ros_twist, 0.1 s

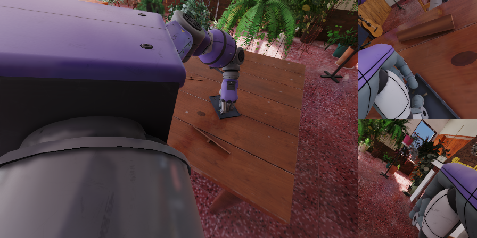R 553 -150 76, 47 27 -84, 73 42 54, 0, tips 21 44 80, 17 47 124, 6 44 75, -10 40 66. L 402 466 10, -3 -8 -100, 31 95 -9, 5, tips 17 -33 106, 18 -61 108, 6 -43 74, -10 -41 66. Base. Head 78 50. Camera 123 75 473, 13 63 -77, 98 -21 0

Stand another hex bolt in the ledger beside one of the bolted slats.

right_twist: {linear: {x: 0.000, y: 0.000, z: 0.000}, angular: {x: 0.00, y: 0.00, z: 0.00}}
right_gripper: {position: 0.000}
right_thumb: {thumb_x: 0.000, thumb_y: 0.000, thumb_z: 0.000}
right_index: {index_x: 0.000, index_y: 0.000, index_z: 0.000}
right_middle: {middle_x: 0.000, middle_y: 0.000, middle_z: 0.000}
right_ring: {ring_x: 0.000, ring_y: 0.000, ring_z: 0.000}
left_twist: {linear: {x: -0.007, y: 0.000, z: -0.018}, angular: {x: -0.02, y: 0.00, z: -0.03}}
left_gripper: {position: 0.005}
left_thumb: {thumb_x: 0.000, thumb_y: 0.000, thumb_z: 0.000}
left_index: {index_x: 0.000, index_y: 0.000, index_z: 0.000}
left_middle: {middle_x: 0.000, middle_y: 0.000, middle_z: 0.000}
left_ring: {ring_x: 0.000, ring_y: 0.000, ring_z: 0.000}
cmd_vel: {linear: {x: 0.000, y: 0.000}, angular: {z: 0.00}}
head: {pan: 0.00, tilt: 0.00}
